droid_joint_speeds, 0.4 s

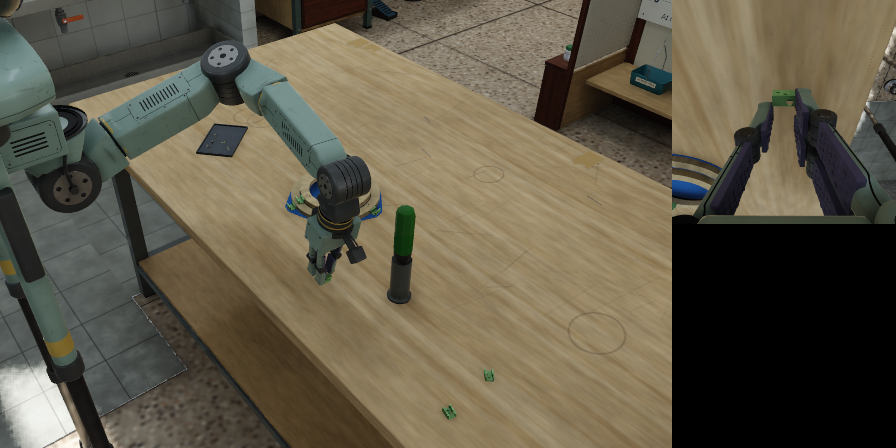R joints 2 110 98 97 70 95 -4, 558 -347 69, 1 25 -97, -100 4 0, 19. Torso joints 580. Base. Camera -6 -1103 927, 48 62 -62, 79 -62 0

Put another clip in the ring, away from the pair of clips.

[0.02, 0.08, 0.11, 0.16, 0.26, 0.21, 0.72, 0.90, 0.000, 0.000, 0.000, 0.000]
